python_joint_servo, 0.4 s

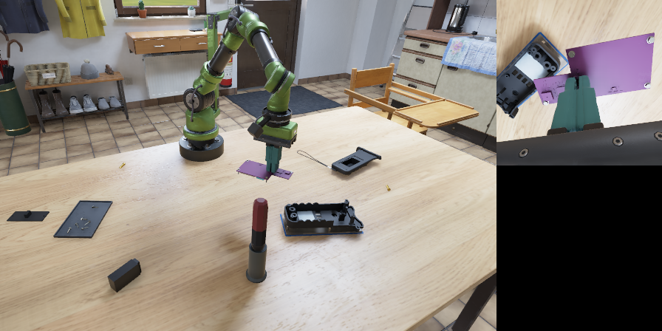R joints 9 31 -46 90 -1 82 -163, 334 -297 168, 0 0 -100, -98 17 0, 3. Camera 453 -982 584, -22 83 -52, 96 28 3
arm.servo_j([0.156, 0.540, -0.798, 1.564, -0.012, 1.438, -2.841])
arm.gripper.move(0.003)

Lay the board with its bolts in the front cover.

arm.servo_j([0.320, 0.690, -0.430, 1.280, -0.142, 1.461, -2.906])
arm.gripper.move(0.000)
